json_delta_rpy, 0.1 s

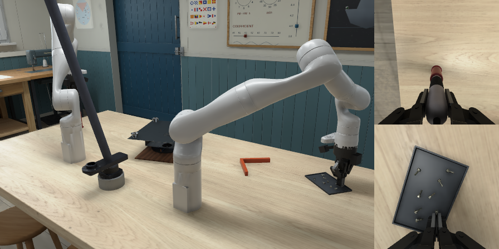R 480 -720 29, 0 -1 -100, 95 -32 0, 2. L 351 725 185, 0 0 -100, 0 -100 0, 31. Camera -679 -907 599, 75 58 -31, 61 -79 -2

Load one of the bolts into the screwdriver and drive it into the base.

{"right": {"position": {"x": -0.9, "y": 2.0, "z": 6.3}, "rotation": {"roll": 0.4, "pitch": -0.2, "yaw": 0.1}, "grip": 0.01}, "left": {"position": {"x": 0.0, "y": 0.0, "z": 7.0}, "grip": 0.25}}
